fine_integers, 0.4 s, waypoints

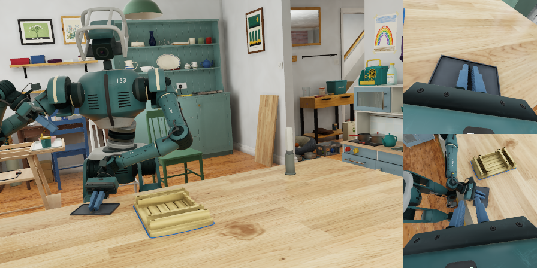R 376 -172 299, 0 70 -71, 99 8 8, 24. L 451 -50 18, 84 -23 -50, -26 -97 0, 10. Base. Camera 1702 215 447, -98 11 -16, 12 99 -8
37564,-17241,29879,-16719,-18807,-7739,2394,45122,-5016,1830,25896,-3412,14918,993,0,0,0

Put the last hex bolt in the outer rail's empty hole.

37568,-17239,29879,-16719,-18807,-7740,2394,45137,-5011,1617,25896,-3412,14919,997,3,-1,-2
